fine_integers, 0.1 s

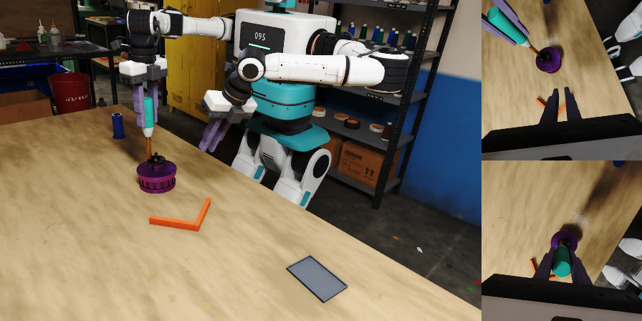R 568 -3 971, 0 0 -100, -96 -28 0, 35. L 493 180 941, 13 -42 -90, -98 11 -19, 15. Base. Camera 1010 854 1337, -61 -64 -46, -74 67 6
56784,-256,97051,-25146,18831,-67,3503,49314,18043,94110,18869,-21967,6149,1539,0,0,0

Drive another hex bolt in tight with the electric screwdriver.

56788,-256,96277,-25157,18844,-18,2507,49395,18028,94040,18869,-21960,6140,1539,5,10,2
